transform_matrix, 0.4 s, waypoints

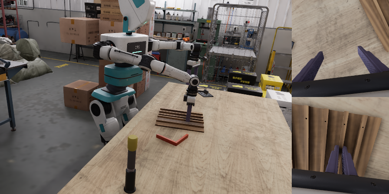R 580 10 32, -1 0 -100, 44 -90 -1, 10. L 420 332 178, 0 0 -100, 0 -100 0, 100. Base. Camera 1158 -1297 678, -54 77 -35, 80 59 7
right matrix: 0.900 0.436 -0.008 0.580 0.437 -0.900 0.002 0.010 -0.006 -0.005 -1.000 0.032; gripper: 0.010
left matrix: 1.000 -0.001 -0.002 0.420 -0.001 -1.000 0.003 0.332 -0.002 -0.003 -1.000 0.178; gripper: 0.100
base: 0.000 0.000 0.000

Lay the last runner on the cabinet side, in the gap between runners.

right matrix: 0.899 0.437 -0.008 0.580 0.437 -0.899 0.001 0.010 -0.006 -0.005 -1.000 0.030; gripper: 0.000
left matrix: 1.000 -0.001 -0.002 0.420 -0.001 -1.000 0.003 0.333 -0.002 -0.003 -1.000 0.179
